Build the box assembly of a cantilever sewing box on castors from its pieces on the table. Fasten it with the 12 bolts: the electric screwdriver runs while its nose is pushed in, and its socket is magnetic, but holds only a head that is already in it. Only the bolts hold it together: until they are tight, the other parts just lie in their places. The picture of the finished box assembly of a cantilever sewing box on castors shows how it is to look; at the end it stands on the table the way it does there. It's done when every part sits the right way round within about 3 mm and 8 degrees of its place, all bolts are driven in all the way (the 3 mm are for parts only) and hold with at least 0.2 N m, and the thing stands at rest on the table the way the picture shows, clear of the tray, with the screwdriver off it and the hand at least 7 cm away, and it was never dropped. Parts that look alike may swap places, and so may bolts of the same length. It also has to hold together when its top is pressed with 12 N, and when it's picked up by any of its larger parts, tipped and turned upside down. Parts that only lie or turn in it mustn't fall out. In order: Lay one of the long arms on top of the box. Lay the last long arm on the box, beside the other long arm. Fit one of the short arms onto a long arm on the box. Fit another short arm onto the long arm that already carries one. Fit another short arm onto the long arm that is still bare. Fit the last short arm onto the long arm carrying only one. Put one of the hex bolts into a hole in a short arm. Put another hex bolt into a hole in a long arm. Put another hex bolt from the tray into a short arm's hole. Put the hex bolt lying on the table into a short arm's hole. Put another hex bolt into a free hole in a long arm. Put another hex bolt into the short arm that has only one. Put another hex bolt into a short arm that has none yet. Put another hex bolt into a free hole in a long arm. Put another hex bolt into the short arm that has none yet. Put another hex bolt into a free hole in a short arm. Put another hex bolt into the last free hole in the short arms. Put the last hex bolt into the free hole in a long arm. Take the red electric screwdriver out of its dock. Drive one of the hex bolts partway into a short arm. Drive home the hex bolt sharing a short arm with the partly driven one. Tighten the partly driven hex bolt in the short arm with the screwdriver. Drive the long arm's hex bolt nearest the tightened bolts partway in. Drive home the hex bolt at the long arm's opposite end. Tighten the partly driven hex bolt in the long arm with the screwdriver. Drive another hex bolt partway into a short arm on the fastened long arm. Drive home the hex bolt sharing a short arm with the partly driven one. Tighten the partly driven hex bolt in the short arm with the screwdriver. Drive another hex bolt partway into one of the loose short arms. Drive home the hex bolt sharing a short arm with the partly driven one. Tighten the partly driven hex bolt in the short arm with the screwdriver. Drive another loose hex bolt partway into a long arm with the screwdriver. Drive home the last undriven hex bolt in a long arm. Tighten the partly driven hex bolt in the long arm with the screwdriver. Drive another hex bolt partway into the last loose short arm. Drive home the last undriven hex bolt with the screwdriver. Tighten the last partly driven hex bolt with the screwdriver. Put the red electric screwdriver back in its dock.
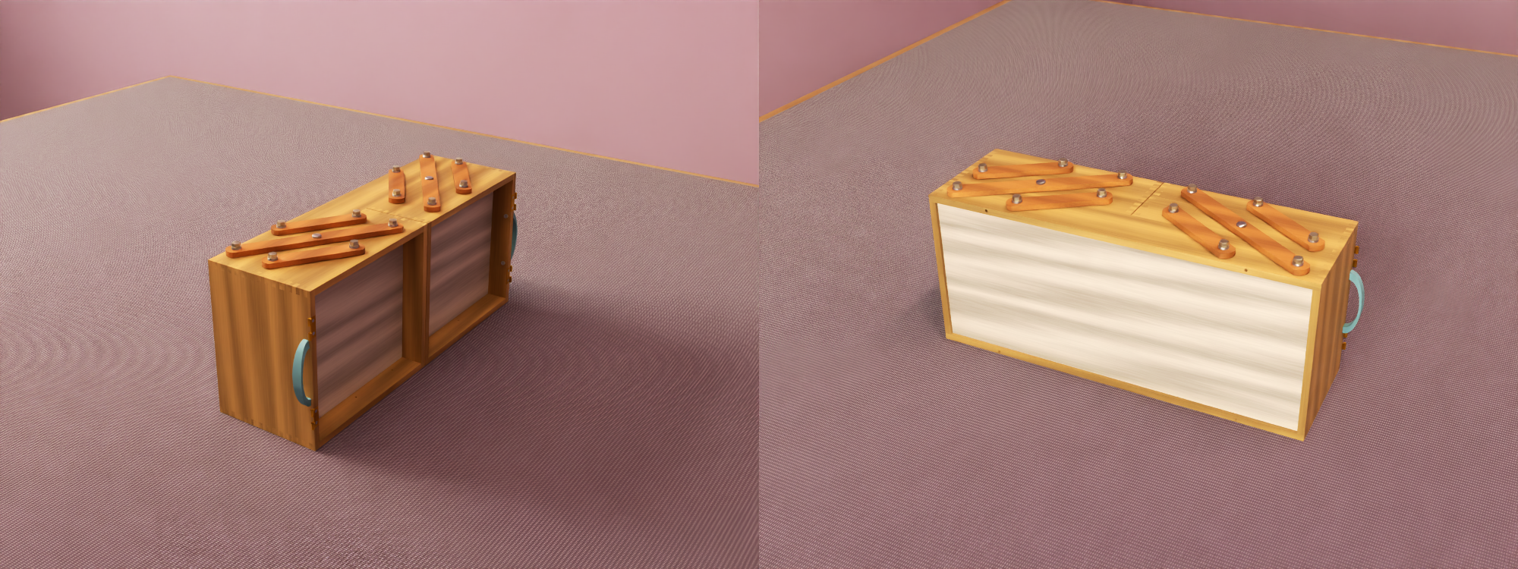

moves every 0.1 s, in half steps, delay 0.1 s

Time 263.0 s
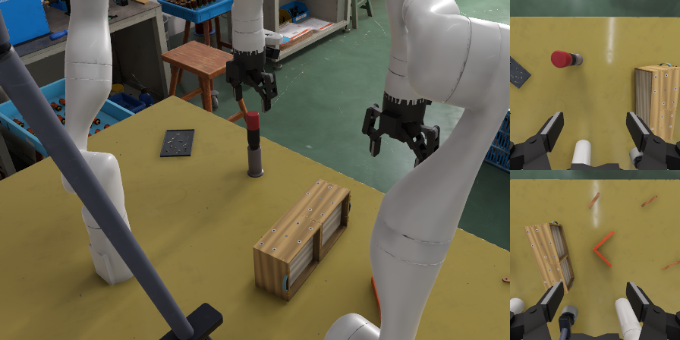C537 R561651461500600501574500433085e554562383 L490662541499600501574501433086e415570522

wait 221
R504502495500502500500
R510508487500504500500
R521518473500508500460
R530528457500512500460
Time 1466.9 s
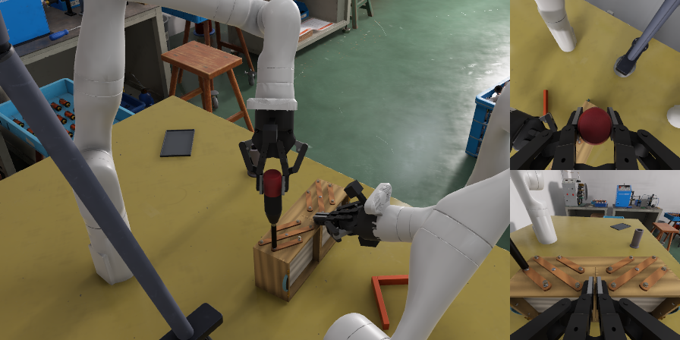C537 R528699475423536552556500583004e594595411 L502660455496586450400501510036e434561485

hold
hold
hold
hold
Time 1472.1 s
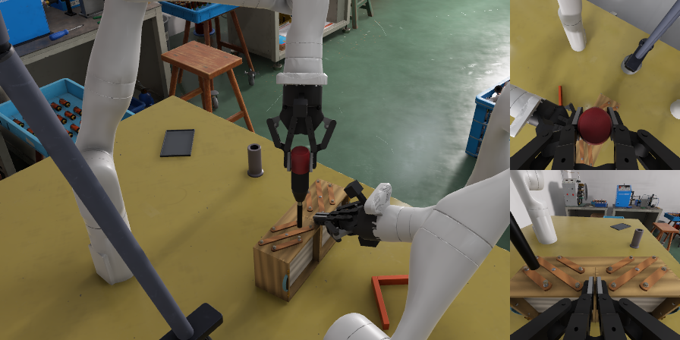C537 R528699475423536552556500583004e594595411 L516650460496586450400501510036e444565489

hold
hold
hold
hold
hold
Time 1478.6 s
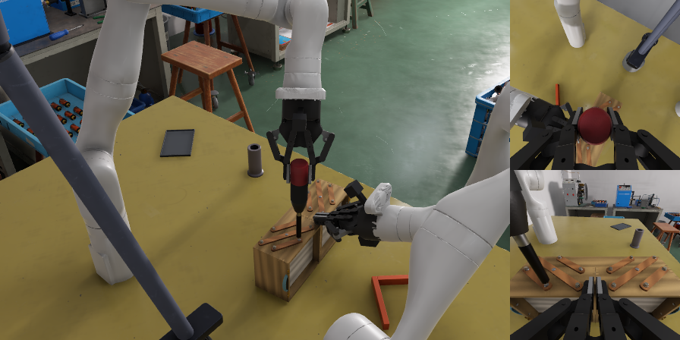C537 R528699475423536552556500583003e594595411 L516658461496586450400501510036e445566489

hold
R501510498
R500512497
hold
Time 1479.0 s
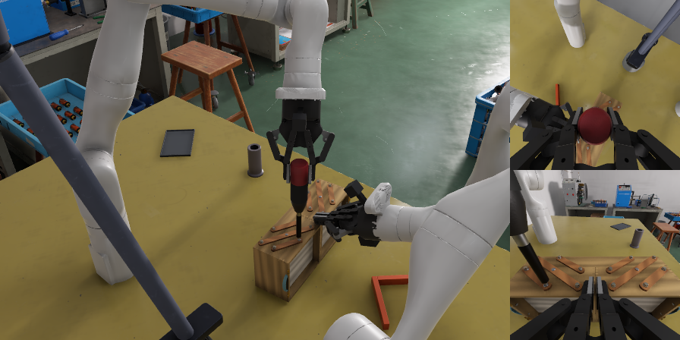C537 R528699475423536552556500583004e594595411 L516658461496586450400501510036e445566489

R500510497
hold
R501508498
R500510497
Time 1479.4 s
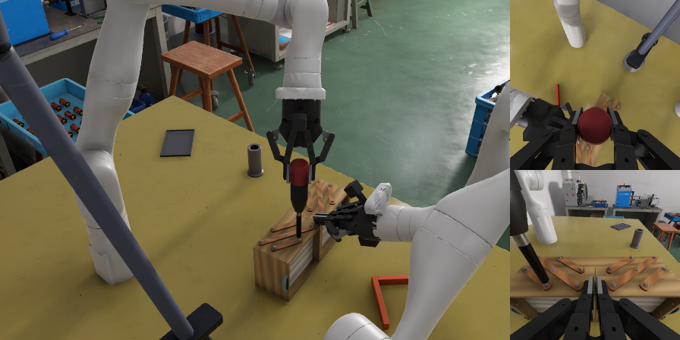C537 R528699475423536552556500583003e594595411 L516658461496586450400501510036e445566489

R500508497
R500510497
R501506498 L502500501
R500510497
L500500500
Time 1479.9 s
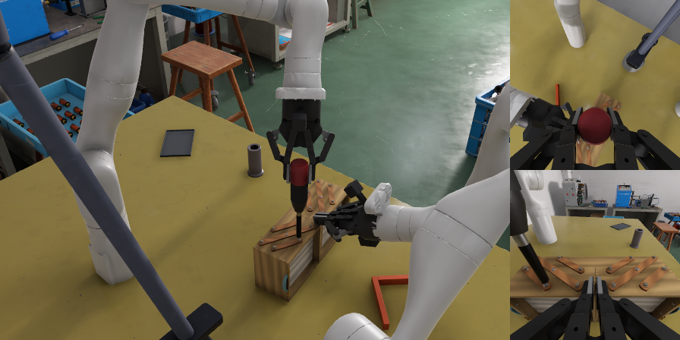C537 R528699475423536552556500583004e594595411 L516658461496586450400501510036e445566489

L500500497
L498498496
L501498496
L501500496
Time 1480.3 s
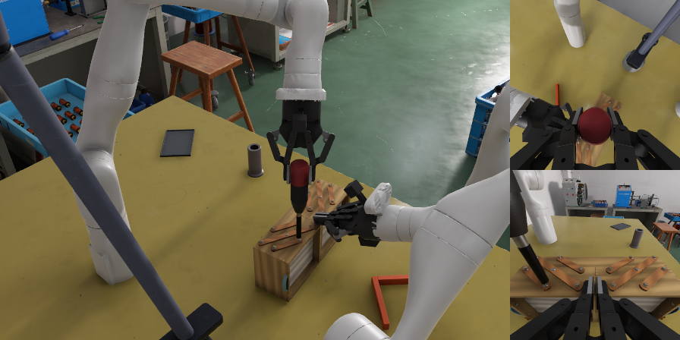C537 R528699475423536552556500583004e594595411 L516658460496587450400501510036e445566489

hold
L500502500
hold
L500502503
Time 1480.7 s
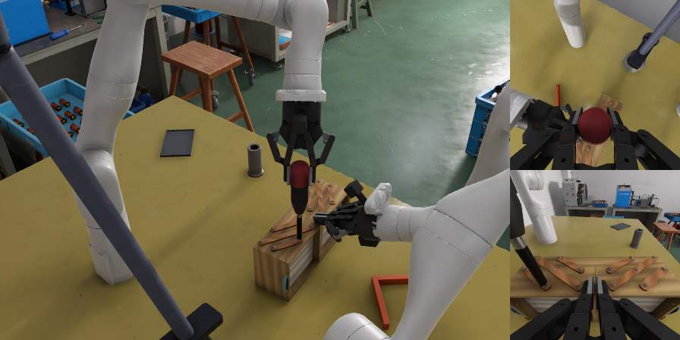C537 R528699475423536552556500583004e594595411 L516659460497587450400502510036e445565489

R500508497
R500510497
hold
hold
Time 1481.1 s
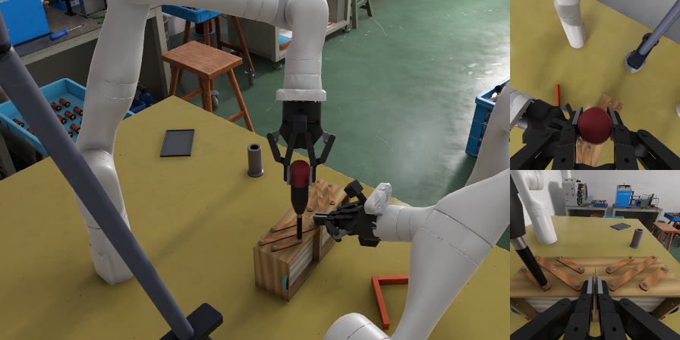C537 R528699475423536552556500583004e594595411 L516659460497586450400502510036e445566489

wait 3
R501508498
R501510498
hold
R500512497
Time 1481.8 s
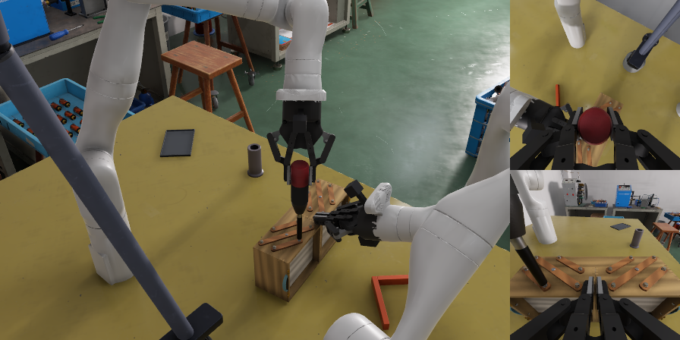C537 R528699475423536552556500583004e594595411 L516659460497586450400502510036e445566489

R501508498
R500512497
hold
L500508500
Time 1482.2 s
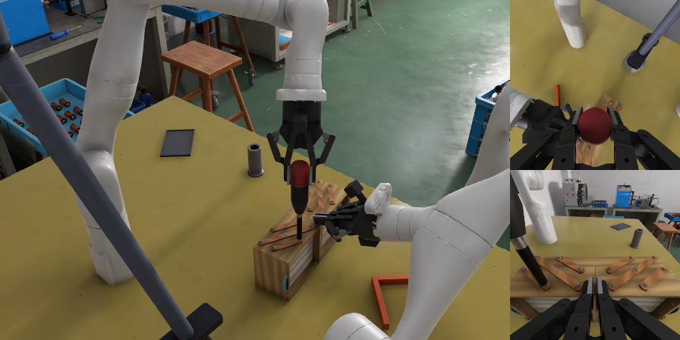C537 R528699475423536552556500583004e594595411 L516659460497586450400502510036e445566489

R500510497 L498512499
L498512499
R501508498
hold
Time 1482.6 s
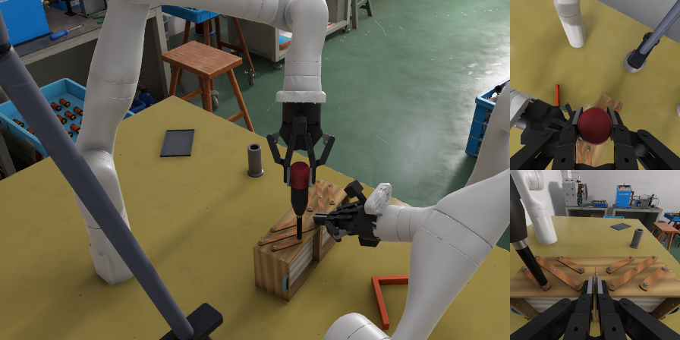C537 R528699475423536552556500583004e594595411 L516659460497586450400502510036e445566489

hold
hold
R500512497
R500508497
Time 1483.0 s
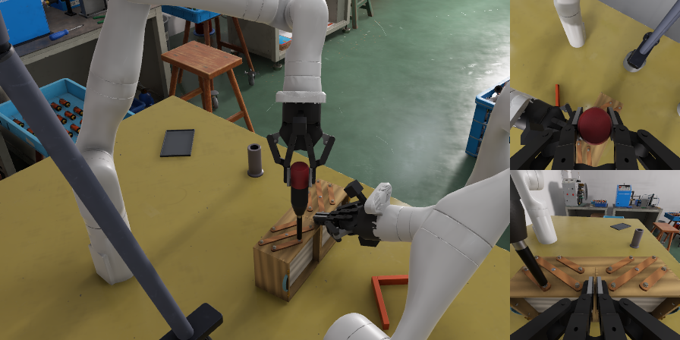C537 R528699475423536552556500583004e594595411 L516659460497586450400502510036e445566489

R500512497 L500508500
R500508497
R500512497
R501508498
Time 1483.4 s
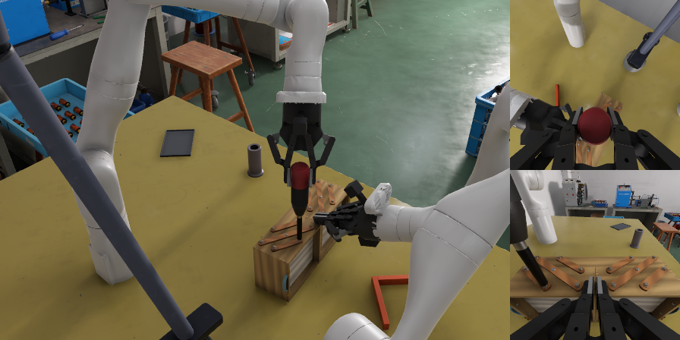C537 R528699475423536552556500583004e594595411 L516660460496586450400502510036e446566489

R500510497 L499508502
hold
hold
L498508499
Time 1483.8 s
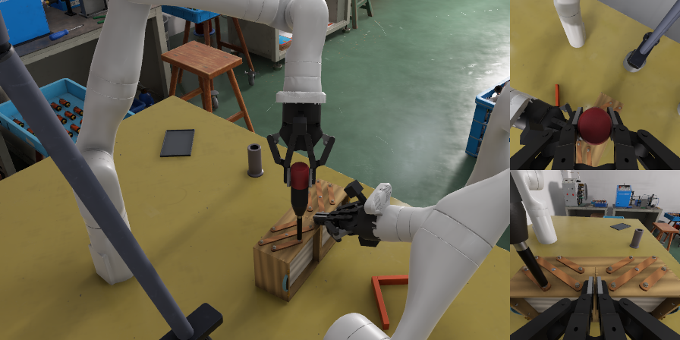C537 R528699475423536552556500583004e594595411 L516660460497586450400502510036e446566489

hold
hold
hold
hold
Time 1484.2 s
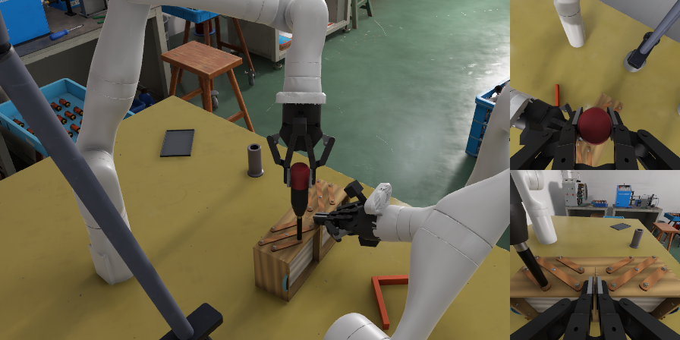C537 R528699475423536552556500583004e594595411 L516660460497586450400502510036e446566489

hold
L500504500
L499498502
L499496502
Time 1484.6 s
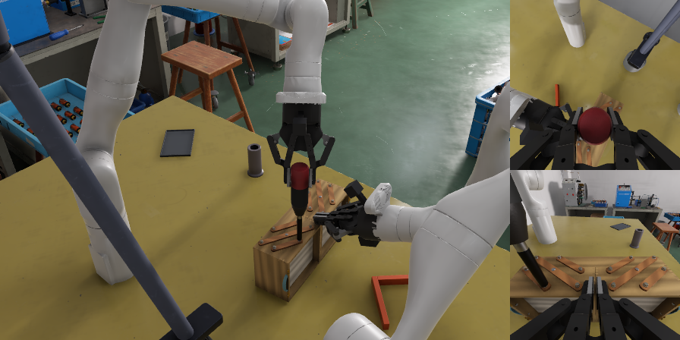C537 R528699475423536552556500583004e594595411 L516660460497586450400502510036e446566489

hold
hold
R501508498
R500510497
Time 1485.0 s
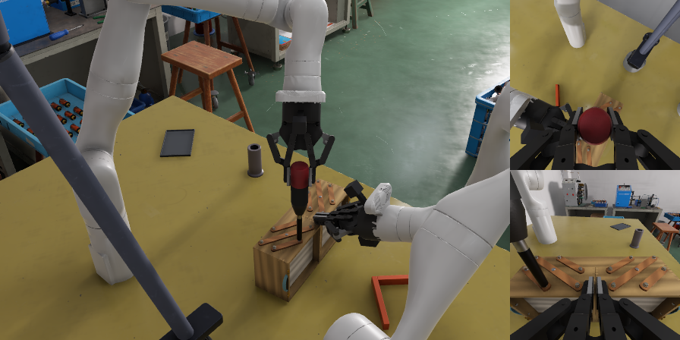C537 R528699475423536552556500583003e594595411 L516659460497586450400502510036e445566489

hold
hold
L498500499
L498502499
hold
